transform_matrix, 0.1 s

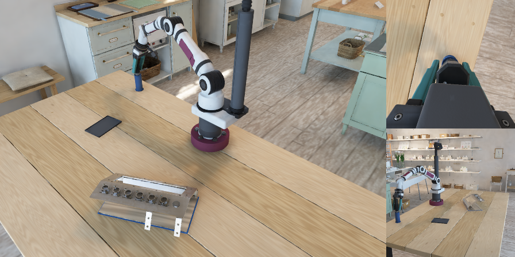R -84 -599 127, 7 -34 -94, -99 -17 -1, 44. Camera 838 678 850, -59 -55 -59, -68 73 0
matrix: 0.156 -0.986 0.066 -0.084 -0.927 -0.169 -0.335 -0.599 0.341 -0.009 -0.940 0.127; gripper: 0.044

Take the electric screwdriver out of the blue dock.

matrix: 0.155 -0.986 0.065 -0.084 -0.926 -0.168 -0.338 -0.599 0.344 -0.008 -0.939 0.127
